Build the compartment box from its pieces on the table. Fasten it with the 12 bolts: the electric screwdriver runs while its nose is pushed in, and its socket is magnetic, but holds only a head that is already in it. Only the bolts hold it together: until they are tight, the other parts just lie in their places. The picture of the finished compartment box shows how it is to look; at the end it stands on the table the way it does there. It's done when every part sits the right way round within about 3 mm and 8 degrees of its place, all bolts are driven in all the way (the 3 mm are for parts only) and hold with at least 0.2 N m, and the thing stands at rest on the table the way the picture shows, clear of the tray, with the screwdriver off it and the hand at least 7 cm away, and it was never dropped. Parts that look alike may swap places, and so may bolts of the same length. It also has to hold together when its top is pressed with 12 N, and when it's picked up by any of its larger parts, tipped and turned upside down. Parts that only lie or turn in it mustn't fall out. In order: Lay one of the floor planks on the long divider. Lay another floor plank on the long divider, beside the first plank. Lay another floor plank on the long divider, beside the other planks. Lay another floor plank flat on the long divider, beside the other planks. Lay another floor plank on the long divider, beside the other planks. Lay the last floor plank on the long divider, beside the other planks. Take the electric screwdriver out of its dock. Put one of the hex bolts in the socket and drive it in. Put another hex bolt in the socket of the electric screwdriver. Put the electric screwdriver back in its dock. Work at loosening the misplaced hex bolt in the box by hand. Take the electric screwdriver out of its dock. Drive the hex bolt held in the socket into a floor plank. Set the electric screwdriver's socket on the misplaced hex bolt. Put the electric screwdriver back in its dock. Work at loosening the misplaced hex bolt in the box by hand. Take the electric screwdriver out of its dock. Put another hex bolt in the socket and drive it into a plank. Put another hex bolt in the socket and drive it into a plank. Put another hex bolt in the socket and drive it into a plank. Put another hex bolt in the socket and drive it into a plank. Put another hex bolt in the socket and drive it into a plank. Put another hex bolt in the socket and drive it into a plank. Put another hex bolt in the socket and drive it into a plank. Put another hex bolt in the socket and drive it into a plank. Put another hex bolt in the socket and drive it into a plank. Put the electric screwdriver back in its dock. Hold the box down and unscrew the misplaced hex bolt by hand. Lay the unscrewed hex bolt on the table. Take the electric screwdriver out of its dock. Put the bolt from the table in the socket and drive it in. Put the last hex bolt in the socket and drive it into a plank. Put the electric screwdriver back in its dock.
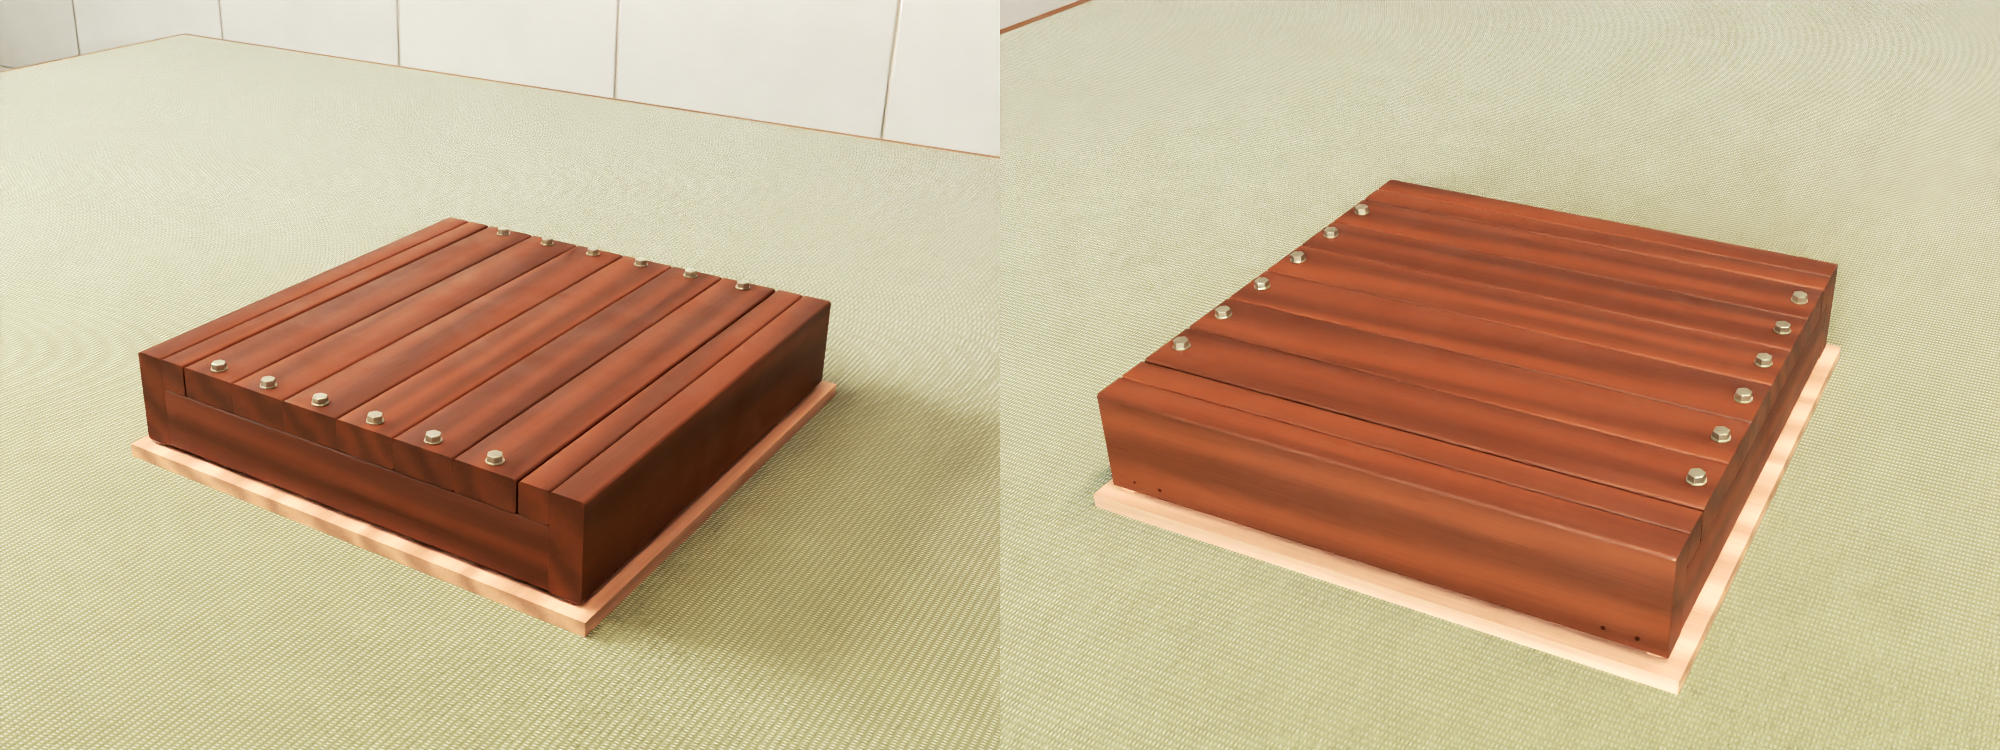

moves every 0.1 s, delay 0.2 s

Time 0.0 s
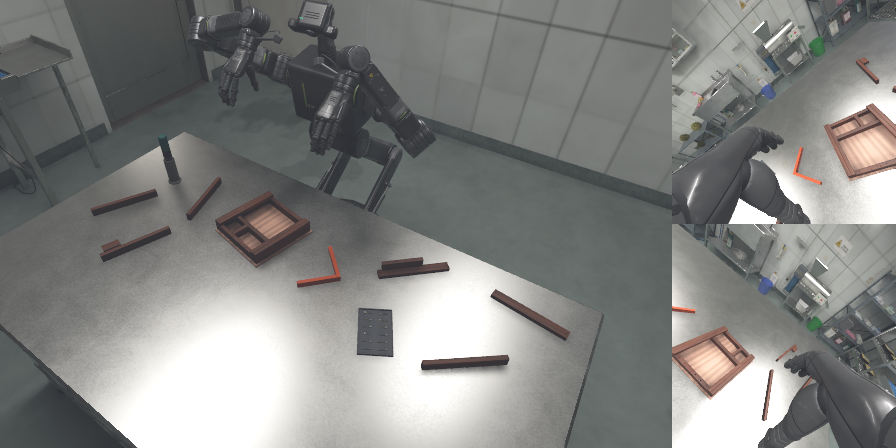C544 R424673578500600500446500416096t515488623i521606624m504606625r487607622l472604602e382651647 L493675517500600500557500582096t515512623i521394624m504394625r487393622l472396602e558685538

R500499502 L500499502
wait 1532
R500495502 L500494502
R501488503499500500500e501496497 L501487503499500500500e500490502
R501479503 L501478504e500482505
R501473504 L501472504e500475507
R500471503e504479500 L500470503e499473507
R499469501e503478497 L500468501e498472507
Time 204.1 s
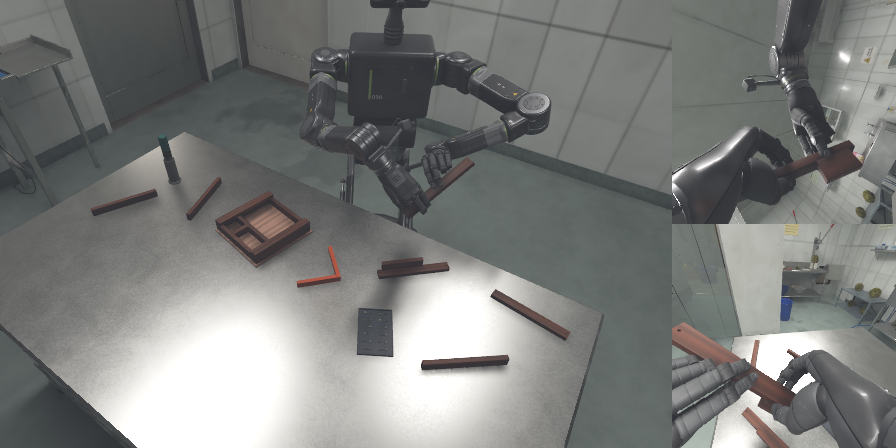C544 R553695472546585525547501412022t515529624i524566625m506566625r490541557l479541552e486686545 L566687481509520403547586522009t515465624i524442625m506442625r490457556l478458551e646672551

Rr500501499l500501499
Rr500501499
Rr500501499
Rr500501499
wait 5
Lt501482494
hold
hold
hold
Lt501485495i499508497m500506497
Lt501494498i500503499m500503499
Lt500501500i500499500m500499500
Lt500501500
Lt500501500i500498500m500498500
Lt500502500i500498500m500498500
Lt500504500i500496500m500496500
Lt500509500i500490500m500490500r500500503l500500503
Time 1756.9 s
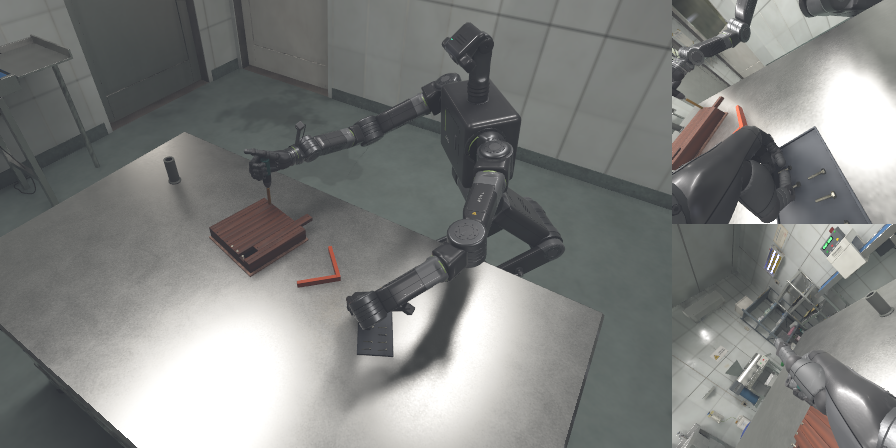C544 R439714526477502403403496523000t566594580i522547573m505545573r488543572l471548574e529730619 L520769432499600500502500400000t518464606i519442607m507457574r490460566l479461559e581704445

hold
Lt500496500i501505500
Lt500496500
Lt501500499i500501499
Lt501498498i500503498m500500498r500499499l500499499
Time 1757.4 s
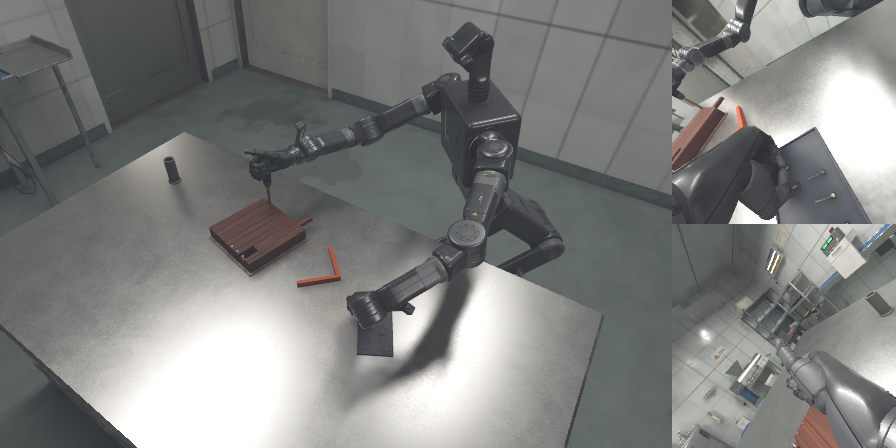C544 R439714526477502403403496523000t566594580i522547573m505545573r488543572l471548574e529730619 L520769432499600500502500400000t517460606i519446608m507457574r490460566l479461559e581705445

Lm500500497r500500497l500500498
Lt500497498m500500497r500500497l500500497
Lm500500497r500500497
L500499501m500500497r500499497l500499498
L500497501m500500497l500499498
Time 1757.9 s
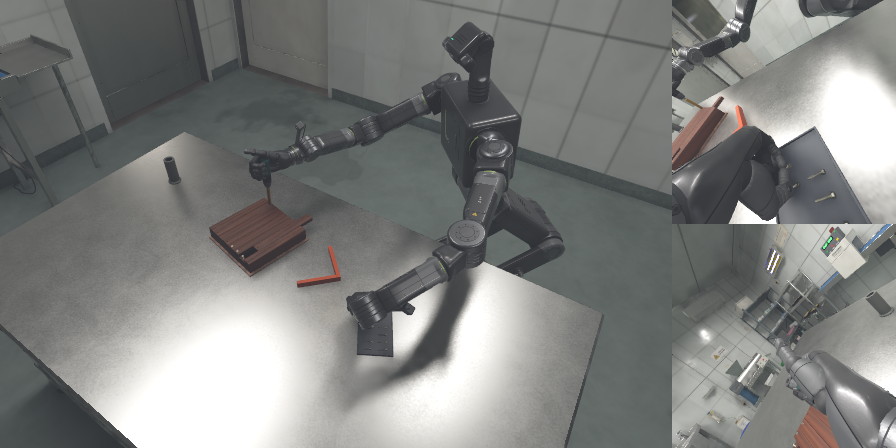C544 R439714526477502403403496523000t566594580i522547573m505545573r488543572l471548574e529730619 L520769432500600500502500400000t518460606i519446607m507457571r490460563l479461557e581705445

L500495501m500500497r500499498
L500492501r500499498l500499498
L501491501i501504498m500499498r500499498l500499498
L501493501m500499498r500499498l500499498
Lm500499498r500499498l500499498
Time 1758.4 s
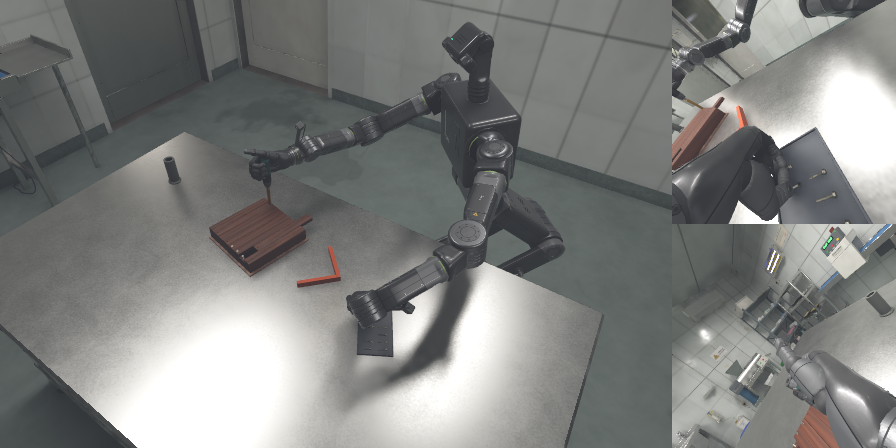C544 R439714526477502403403496523000t566594580i522547573m505545573r488543572l471548574e529730619 L520767432500600500502500400000t517460606i519447607m507457567r490459560l479460554e582705445

hold
hold
hold
Li500503498
hold
hold
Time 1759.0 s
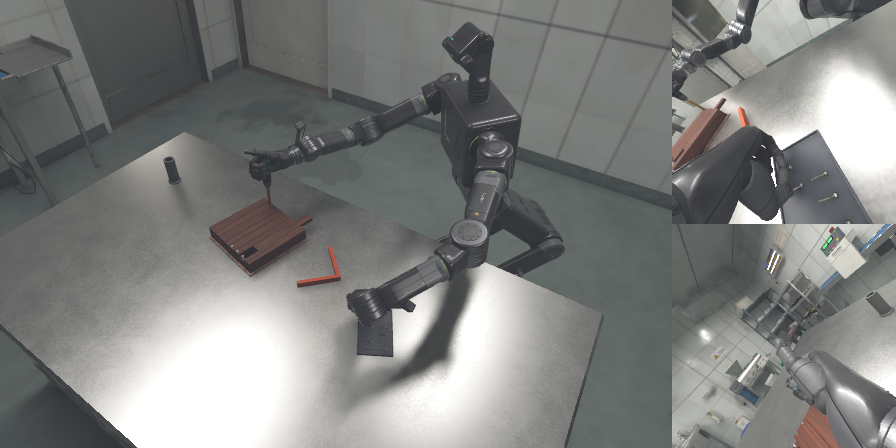C544 R439714526477502403403496523000t566594580i522547573m505545573r488543572l471548574e529730619 L520766432500600500502500400000t517460606i519447607m507455564r490457557l478458552e582704445

hold
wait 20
Lt501498499
hold
hold
Lt500497499
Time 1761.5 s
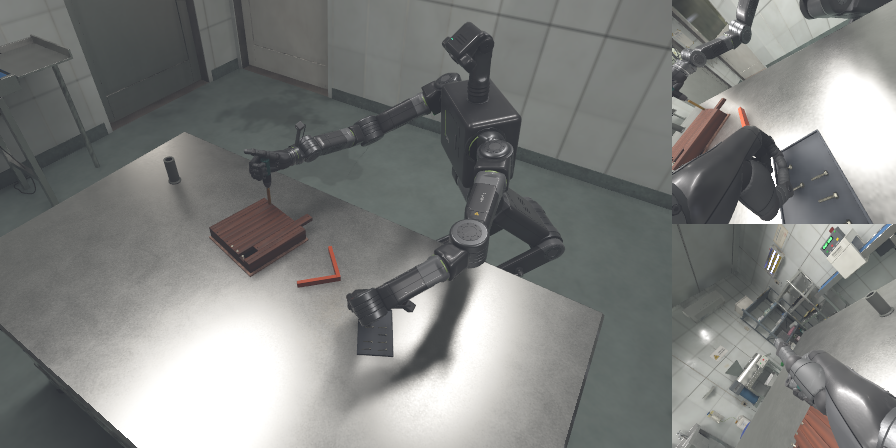C544 R439714526477502403403496523000t566594580i522547573m505545573r488543572l471548574e529730619 L520766432499600500502500400000t518460606i519447607m507455564r490457557l478458552e582704445

hold
hold
R499503502 L500494501
R499495502 L500485501i501504498
R499484502 L500478502500499499500
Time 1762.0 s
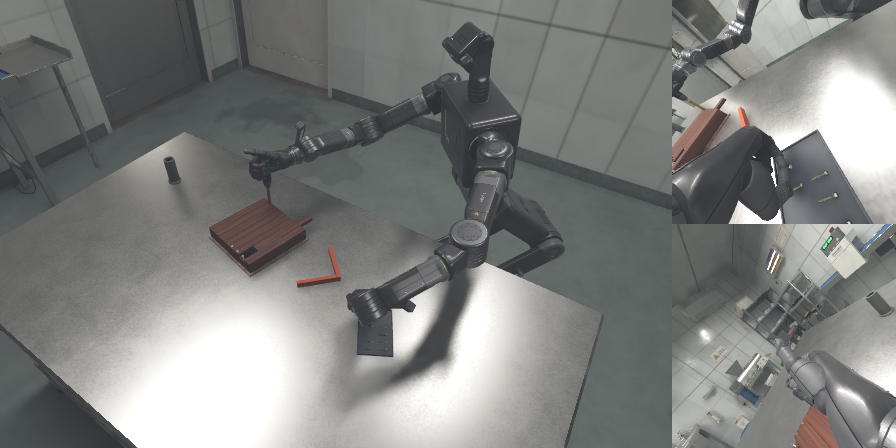C544 R439714526477502403403496523000t566594580i522547573m505545573r488543572l471548574e529730619 L520766432500600500502500400000t518460606i519447607m507455564r490457557l478458552e582704445

R500475503 L500475504501498499500t500498499
R502469503498500500500e493488502 L497476509503496499500
R502479503 L495479513505494499500
R501489503499500499500 L492485518506492498500
R501491503 L489490522508489497500
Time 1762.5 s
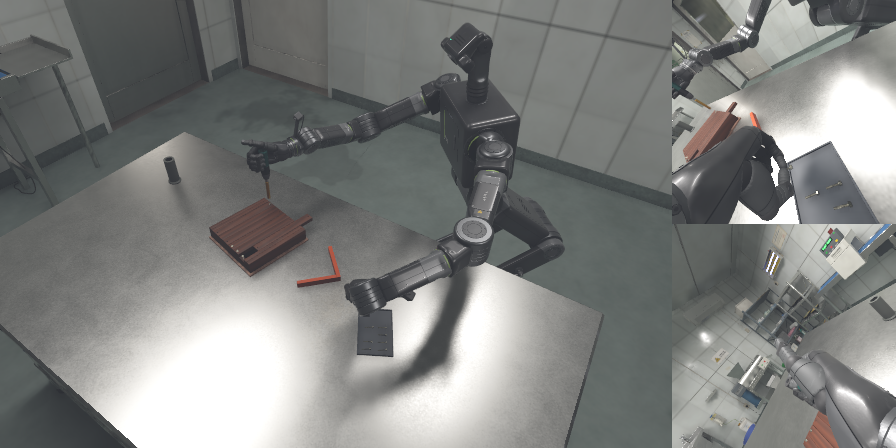C544 R438706526476500403403497523000t566595580i522547573m505545573r488543572l471548574e527727620 L519756433501600502505502400000t518460606i519447608m507455564r490457557l478458552e584701444

R501492504499500499500 L488494525509487497500
R501492504 L488495526510486497500
R501492504499500499500 L488495526510486497500
R501492504 L488495527510486497500
R500492505499500498500 L488496527510487497500
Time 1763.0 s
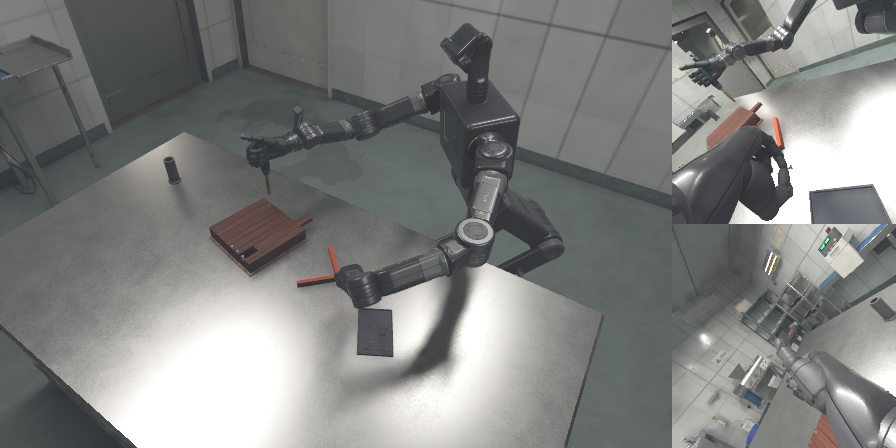C544 R438701528476499403403500524000t566595580i522547573m505545573r488543572l471548574e526725621 L512751446504598518528517405000t518460606i519447608m507455564r490457557l478458552e584701443

R500490506499500497500 L488496527510486497500
R500490506499500497500e496491506 L488496527510486497500
R500490507498499498500 L489496526510486497500
R500490508498499498500 L489497526510486497500
R500490508498500497500 L489496527509486498500
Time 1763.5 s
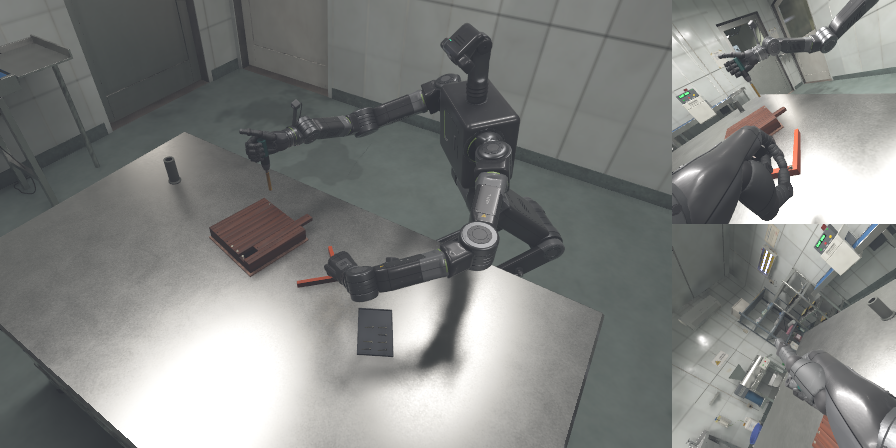C544 R437698529476497403403504524000t566595580i522547573m505545573r488543572l471548574e525723623 L506750458503594534549528417000t518460606i519447608m507455564r490457557l478458552e587704442

R501489507499500497500 L489496527509486498500
R501490508498500497500 L489496527510486497500
R500490509498500497500 L488496527510486497500e503500499
R499492510498500497500 L488496527510487497500
R499490510497499497500 L488496527510486497500
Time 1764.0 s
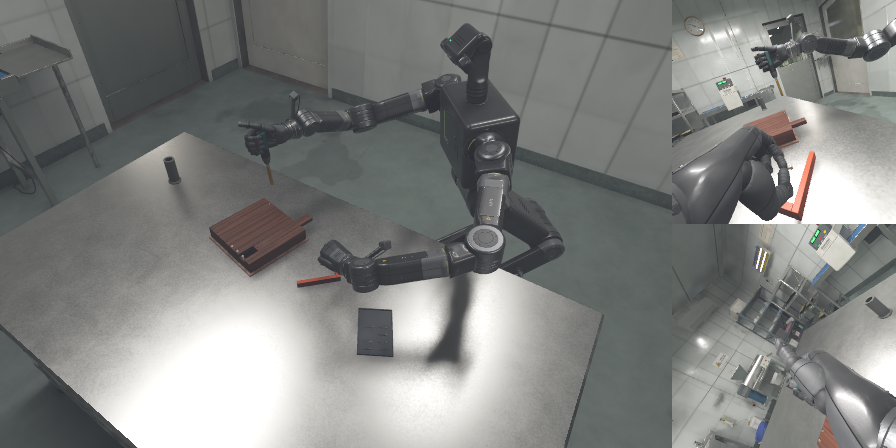C544 R437693533477494403403510523000t566595580i522547573m505545573r488543572l471548574e524721626 L498748473497586552570539440000t518460606i519447608m507455564r490457557l478458552e591705441

R499490510497499496500 L488497527510486497500
R499489510498500496500 L489496528510486497500
R500490510498500496500 L489496528509486498500
R500492510497500496500 L489497528509486497500
R499491510497500497500 L490497528510486497500
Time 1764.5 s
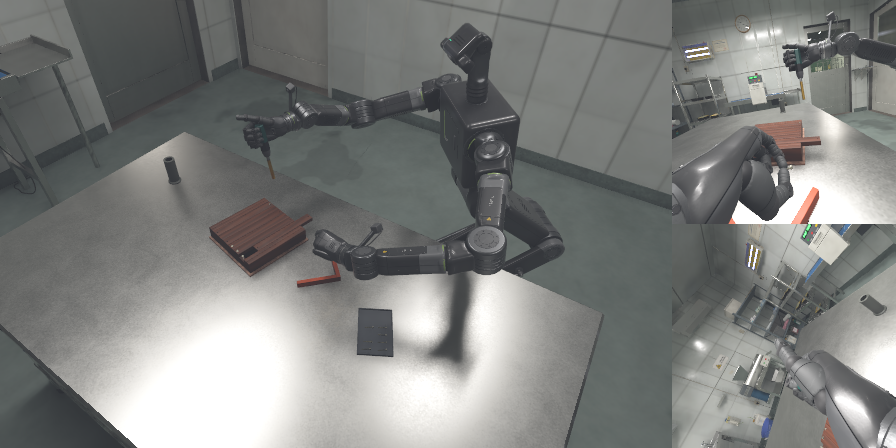C544 R436689538477491403404517522000t566595580i522547573m505545573r488543572l471548574e523718629 L491747487487576564584542467000t518460606i519447608m507455564r490457557l478458552e593706441

R499492510498500497500 L490496529510486497500
R499491510498500496500e498492506 L489496529510486497500
R499491510497500496500 L488496528509486497500
R499491509497499497500 L488496527509486497500
R500492509497499496500 L489496527509486498500
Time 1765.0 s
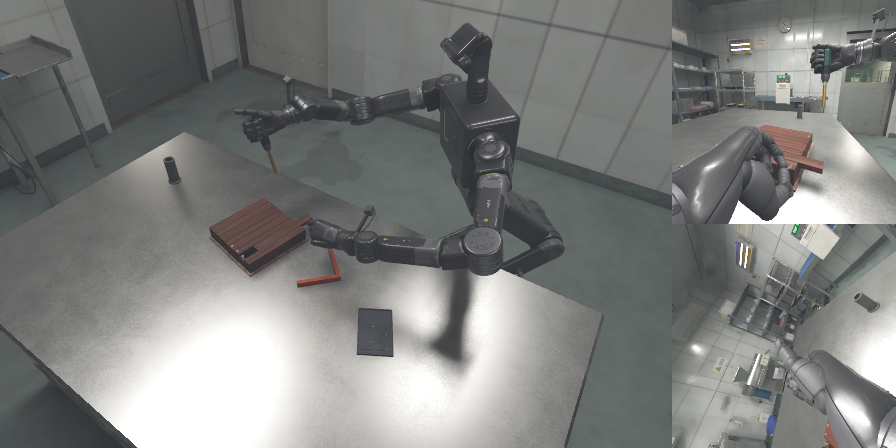C544 R435685542476487404405524520000t566595580i522547573m505545573r488543572l471548574e522716632 L485745501474565572591541496000t518460606i519448608m507455564r490457557l478458552e592707442

R500492510498500496500 L489497528510487497500
R500492510498500497500 L489497528510487497500
R499492509498500497500 L488496527509486497500i501503497
R499492508497500497500 L489496528509486497500
R500493507498500497500 L489495528509486497500
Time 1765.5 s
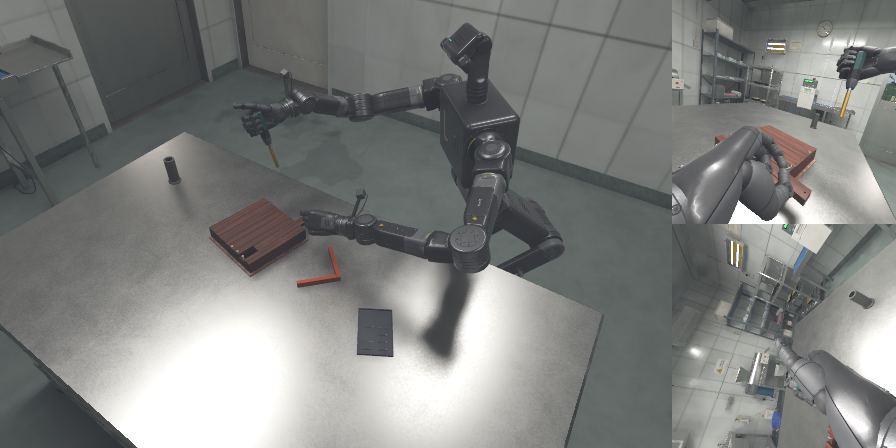C544 R434681547476484404407531518000t566595580i522547573m505545573r488543572l471548574e522714635 L478744515460554574591534525000t518460606i519448608m507455564r490457557l478458552e584709444

R500494507498500497500 L489497529510486497500t500498500e477520518
R501493507498500497500 L488497529510486497500
R501493508498500497500 L488498529510486497500
R500493508498499497500 L489495528509486497500e476522526
R500494507498499498500 L490496528509486497500
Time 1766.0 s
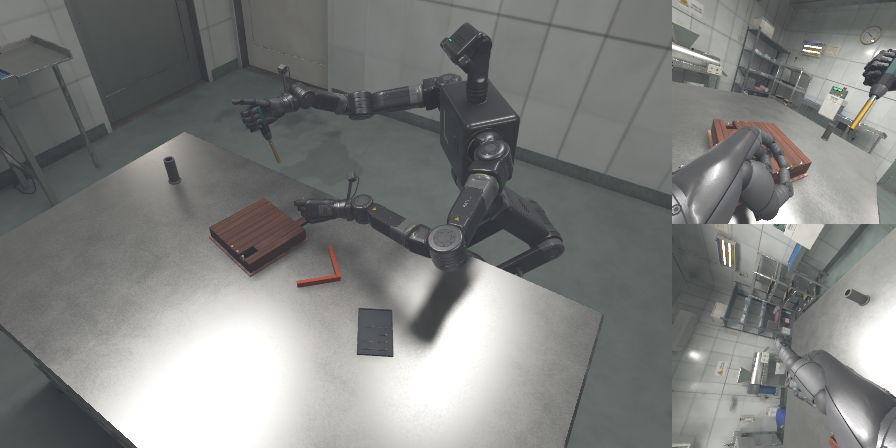C544 R433678550475481405409537517000t566595580i522547573m505545573r488543572l471548574e522713636 L471742529444544571583522552000t518460606i520447607m507455564r490457557l478458552e573716452

R500495505499500498500 L490495528509486497500e477525533
R501496504499500498500 L490495527509487497500e480527535
R501496504 L491496523508489497500
R501496504499500499500 L493498519506491498500
R501496503 L495498514504493499500e491515522
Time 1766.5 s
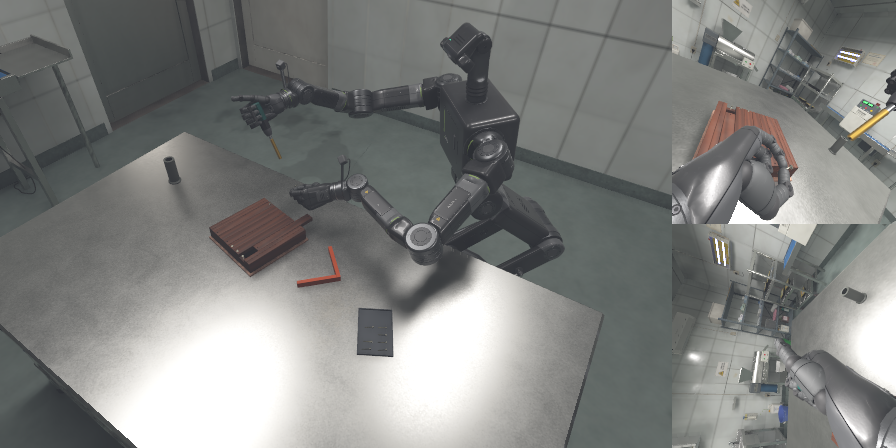C544 R432677552475479405410540515000t566595580i522547573m505545573r488543572l471548574e522712637 L465741541432537563570509571000t518460606i520447607m507455564r490457557l478458552e561728467

R501496502499500498500 L498499509503496500500i500504498
R501496502 L500499503501498500500
hold
hold
hold
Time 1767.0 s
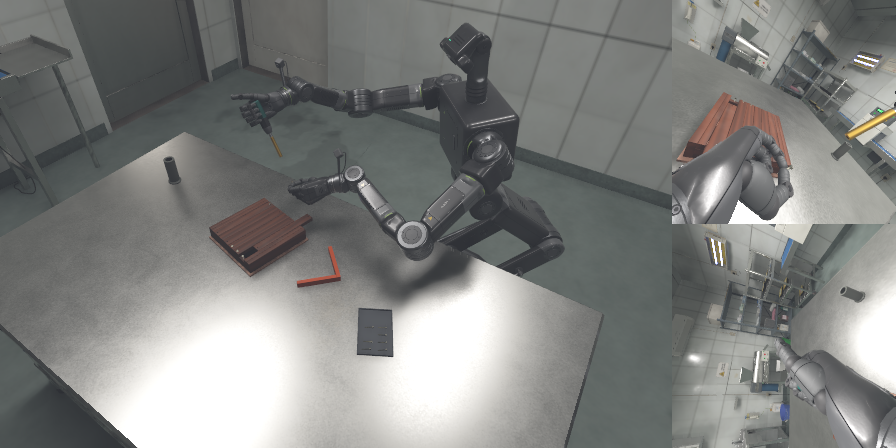C544 R432675554474478406411543514000t566595580i522547573m505545573r488543572l471548574e521711638 L462740547426534558562502578000t517460606i520447607m507455564r490457557l478458552e557734476

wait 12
Lt501498499
hold
hold
hold
hold
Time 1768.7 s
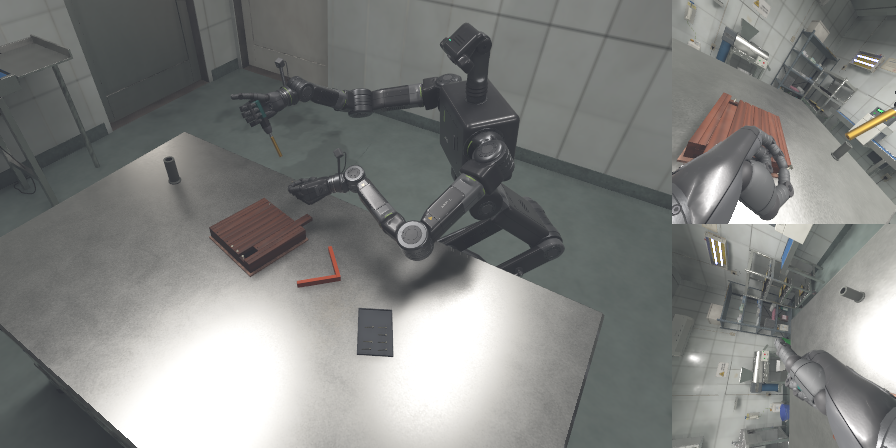C544 R432675554474478406411543514000t566595580i522547573m505545573r488543572l471548574e521711638 L462740547426534558562502578000t518460606i519448608m507455564r490457557l478458552e557734476

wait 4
R504503500500501499500e501501503 L500498501
R508515499499502499500 L500497501
R512527497498503498500 L500496502
R513533494498503498500 L499495502
R512529493499503499500 L499495502
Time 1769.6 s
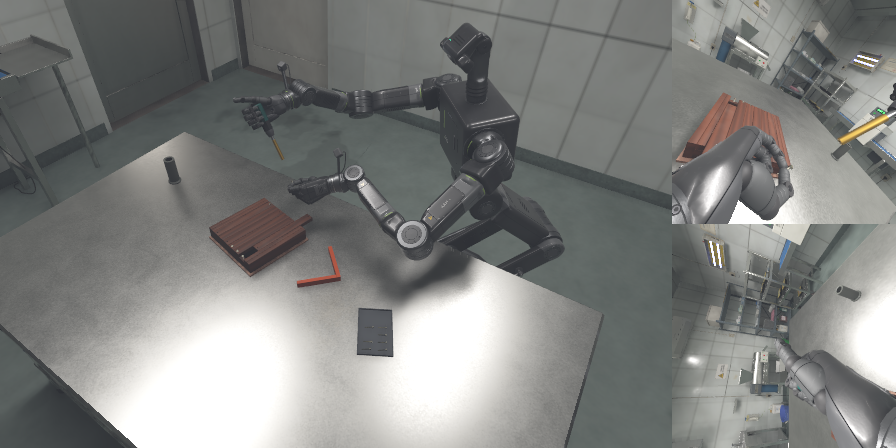C544 R433678554473478406411543515000t566595580i522547573m505545573r488543572l471548574e522713639 L462740547426534558562502578000t518460606i519448608m507455564r490457557l478458552e557734477

R509519495499502499500 L500496501
R507510497 L500497500
hold
hold
R501498500
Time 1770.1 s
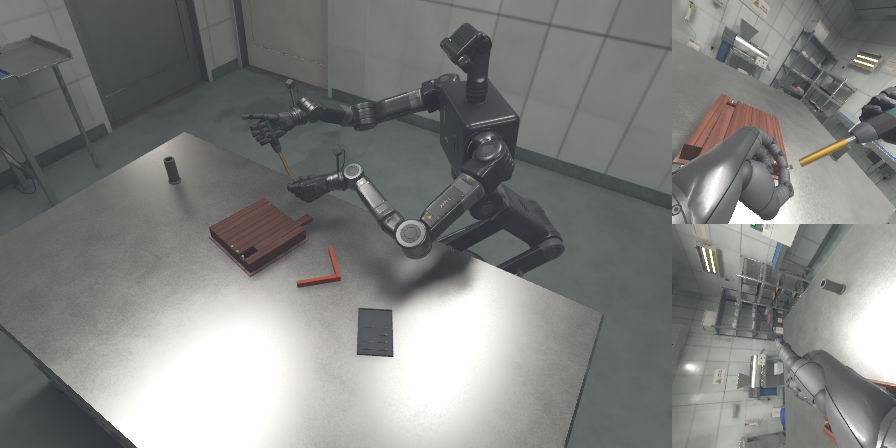C544 R438691551469476408413546518000t566595580i522547573m505545573r488543572l471548574e526726638 L461739548426534558562502578000t518460606i519448608m507455564r490457557l478458552e556733477

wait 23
L501497501500501500500
L502496502501502499500
L502494502501502499500
L501493502501503499500
L500493502
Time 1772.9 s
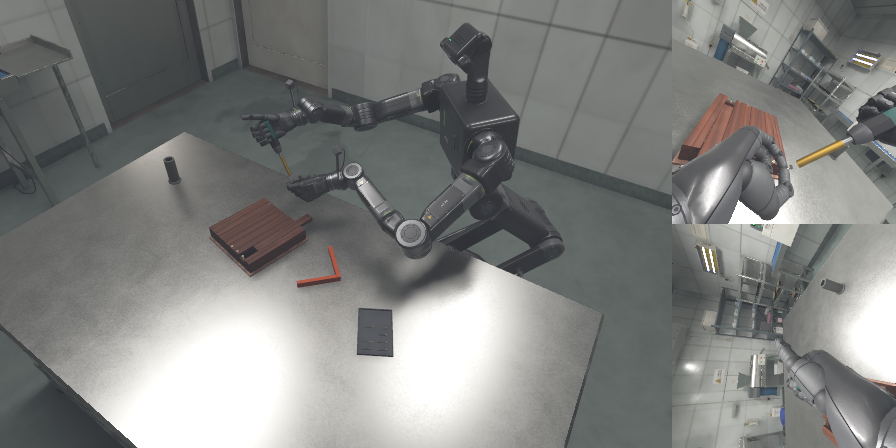C544 R438691551469476408413546518000t566595580i522547573m505545573r488543572l471548574e526726638 L461738548427534560564501577000t518460606i519448608m507455564r490457557l478458552e556733477

L500495501501501500500
L501497501
hold
hold
hold
Lt500498499
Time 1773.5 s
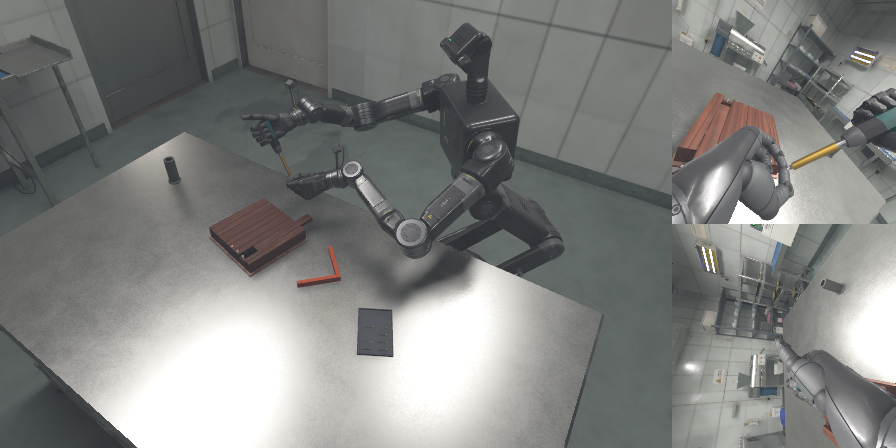C544 R438691551469476408413546518000t566595580i522547573m505545573r488543572l471548574e526726638 L461736549429534562565499576000t518460606i519448608m507455564r490457557l478458552e556732476

hold
L501498501
L500497502
L499496502
L499496501
Rr500500497
hold
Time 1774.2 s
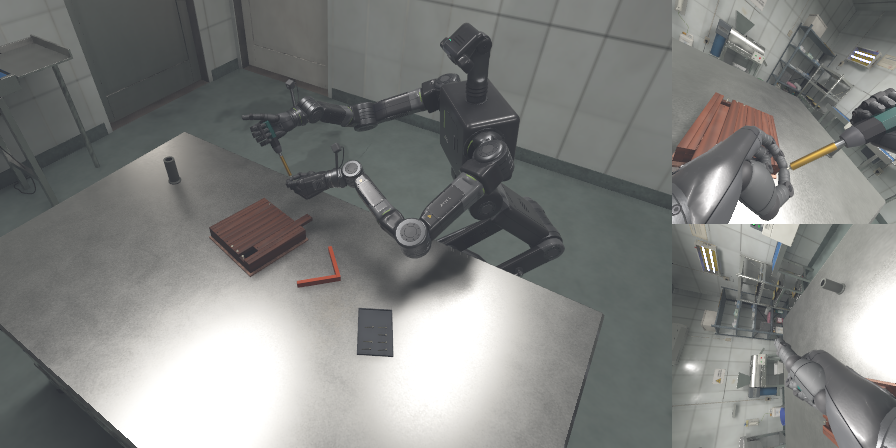C544 R438691551469476408413546518000t566595580i522547573m505545573r488543572l471548574e526726638 L461736549429534562565499576000t518460606i519448608m507455564r490457557l478458552e555731477

hold
L502499500
L503501499
L504504498
L505506497
L506508496t500497499
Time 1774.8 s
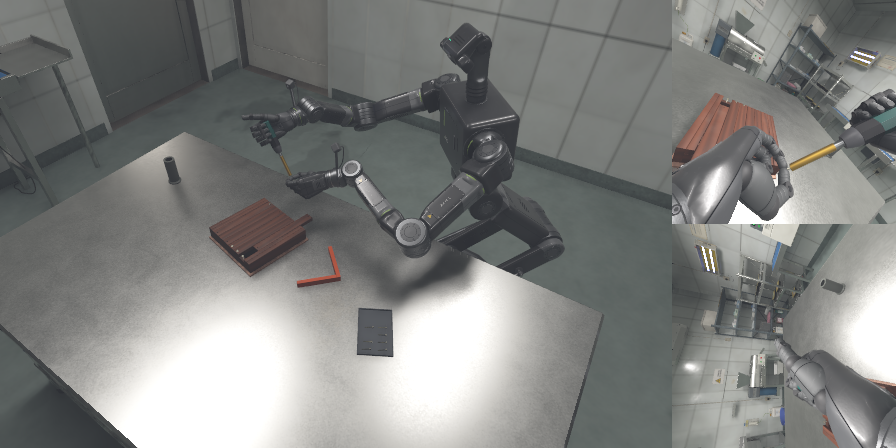C544 R438691551469476408413546518000t566595580i522547573m505545573r488543572l471548574e526726638 L461735549429533562565499576000t518460606i519448608m507455564r490457557l478458552e555731476

L506509496i501504497
L504508496
L503504498t500496498i500502499
L502501499
hold
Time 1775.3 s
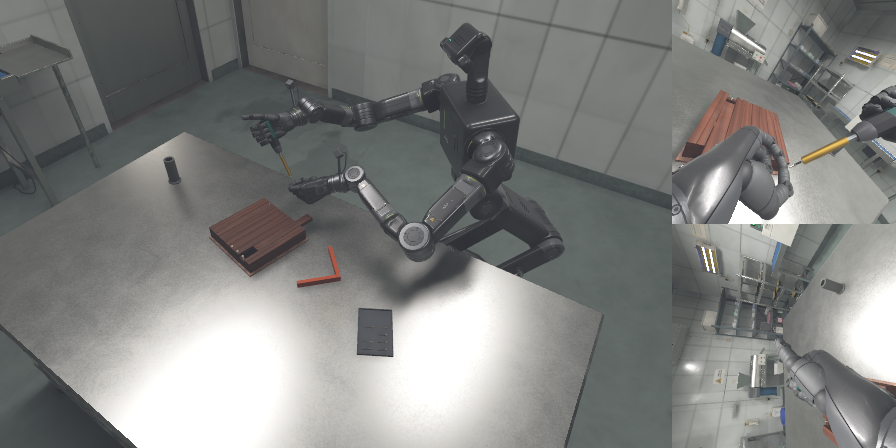C544 R438691551469476408413546517000t566595580i522547573m505545572r488543572l471548574e526726638 L463740547429534562565499576000t518459606i520449607m507455564r490457557l478458552e558734475

hold
hold
hold
hold
hold
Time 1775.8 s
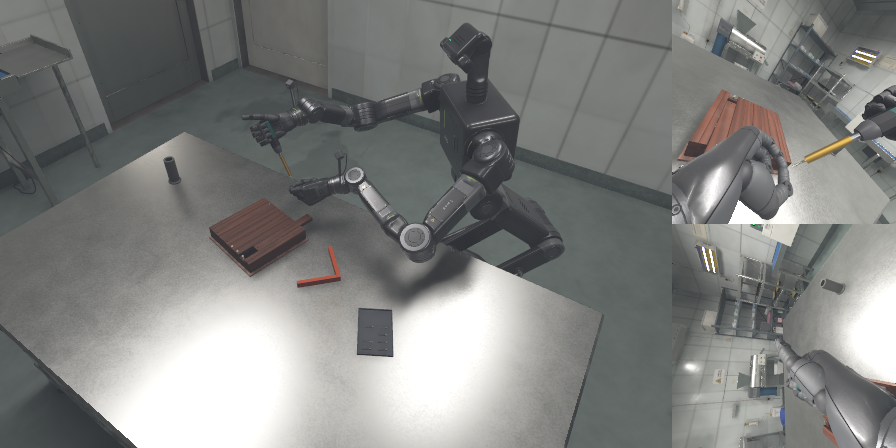C544 R438691551469476408413546518000t566595580i522547573m505545572r488543572l471548574e526726638 L463741547429534562565499576000t517459606i519449607m507455564r490457557l478458552e559734475

hold
hold
hold
hold
hold
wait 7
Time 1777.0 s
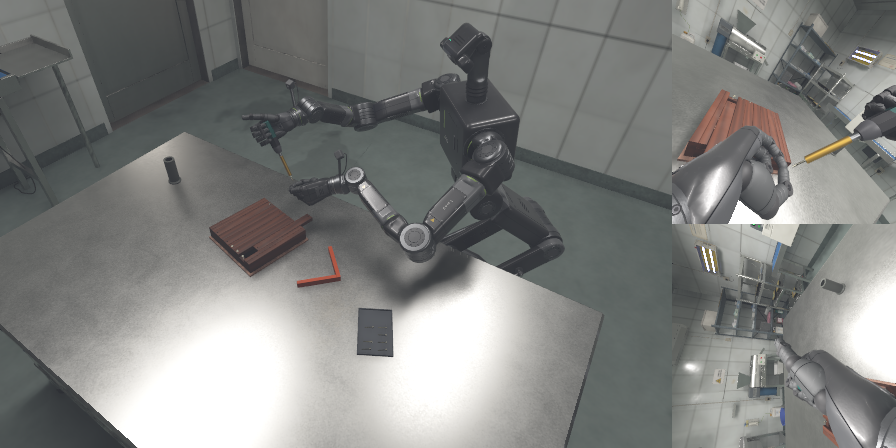C544 R438691551469476408413546518000t566595580i522547573m505545572r488543572l471548574e526726638 L463741547429534562565499576000t517459606i519449607m507455564r490457557l478458552e559734475

hold
hold
hold
hold
hold
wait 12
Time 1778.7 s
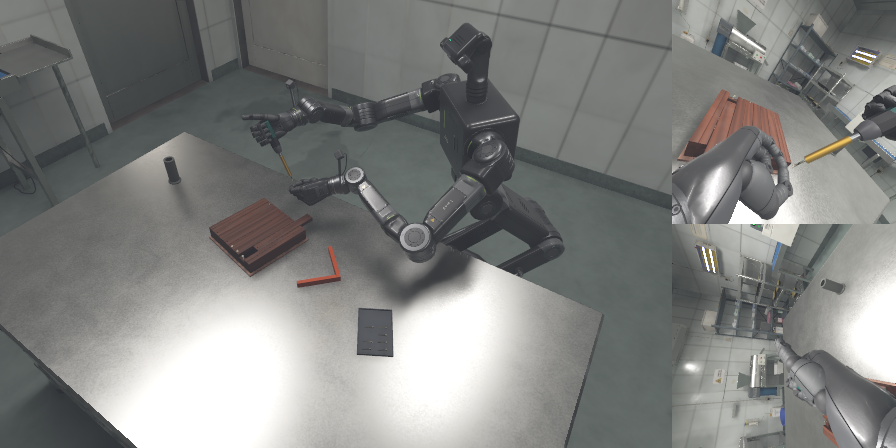C544 R438691551469476408413546518000t566595580i522547573m505545572r488543572l471548574e526726638 L463741547429534562565499576000t517459606i519449607m507455564r490457557l478458552e559734475

hold
hold
hold
hold
hold
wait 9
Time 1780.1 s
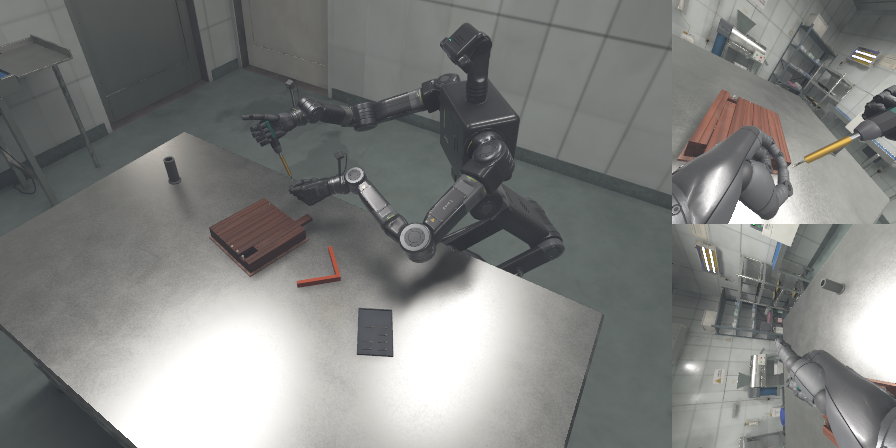C544 R438691551469476408413546518000t566595580i522547573m505545572r488543572l471548574e526726638 L463741547429534562565499576000t517459606i519449607m507455564r490457557l478458552e559734475

hold
hold
hold
hold
hold
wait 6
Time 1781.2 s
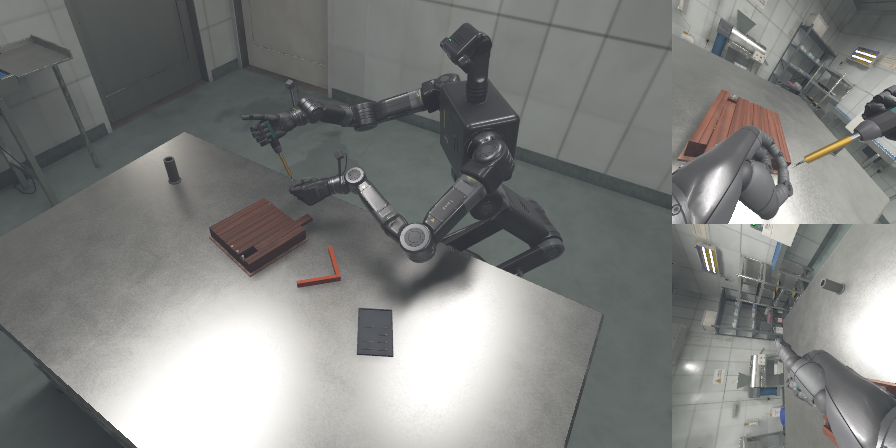C544 R438691551469476408413546518000t566595580i522547573m505545572r488543572l471548574e526726638 L463741547429534562565499576000t517459606i519449607m507455564r490457557l478458552e559734475

hold
hold
hold
hold
hold
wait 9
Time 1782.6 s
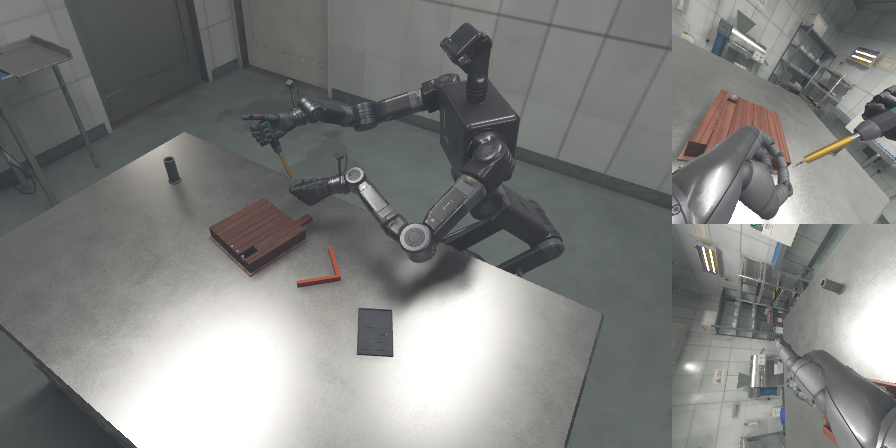C544 R438691551469476408413546518000t566595580i522547573m505545572r488543572l471548574e526726638 L463741547429534562565499576000t517459606i519449607m507455564r490457557l478458552e559734475

hold
hold
hold
hold
hold
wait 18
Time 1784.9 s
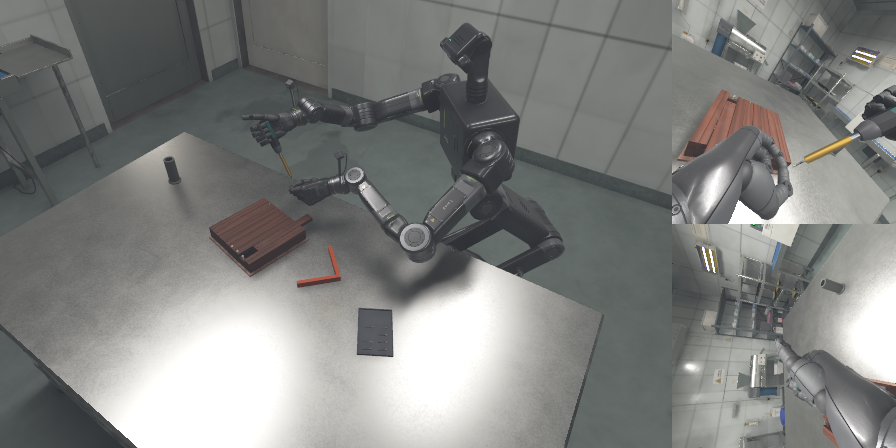C544 R438691551469476408413546518000t566595580i522547573m505545572r488543572l471548574e526726638 L463741547429534562565499576000t517459606i519449607m507455564r490457557l478458552e559734475

hold
hold
hold
hold
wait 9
L501499500
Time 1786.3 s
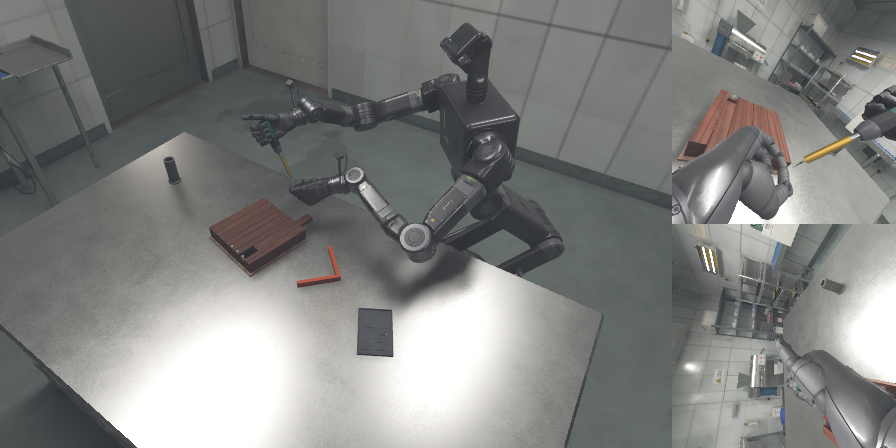C544 R438691551469476408413546518000t566595580i522547573m505545572r488543572l471548574e526726638 L463741547429534562565499576000t517459606i519449607m507455564r490457557l478458552e559734475

R502498497502500501500 L503499496498502500500t501498499i500501500m500500501r500500501l501501501
R502498492503499504500 L505500489496505501500t500502499i499498500m500502504r500502504l501502504e507491484
R503498487504498506500 L509500480494509502500t500505500i499494501m500503506r500503505l501502506
R504498485505497506500 L511500474492511503500i499494501m499500507r500501506l500501505
R505498484506497506500 L514500469490513503500t500504501m499499505r500500504l500501504
